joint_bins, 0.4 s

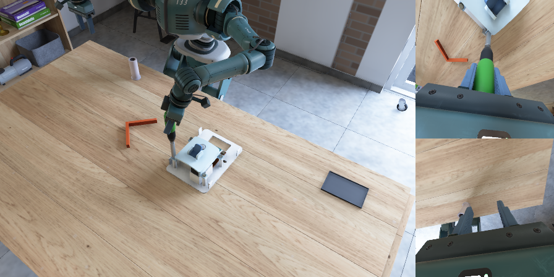R joints 139 75 -120 126 -70 97 49, 329 -310 266, 0 1 -100, 0 -100 -1, 53. L joints 100 58 -93 77 -73 81 140, 553 333 233, 17 -30 -94, 87 50 -1, 34. Torso joints 345. Base. Camera 1100 879 1027, -54 -38 -75, -58 82 0

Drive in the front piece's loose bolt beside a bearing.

128 128 128 128 128 128 128 122 125 129 127 129 127 124 127 0 128 128 128 128
